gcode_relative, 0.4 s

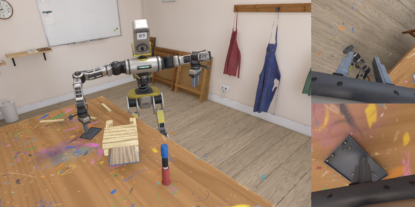R 374 -495 29, 0 0 -100, -87 -49 0, 0. L 380 332 283, 0 0 -100, 69 -72 0, 46. Base. Camera 1863 -213 868, -90 15 -42, 19 98 -6

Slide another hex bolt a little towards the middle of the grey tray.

T1 G91 G1 X9.7 Y-9.5 Z7.0 A0.0 B0.0 C-33.6 S14.0
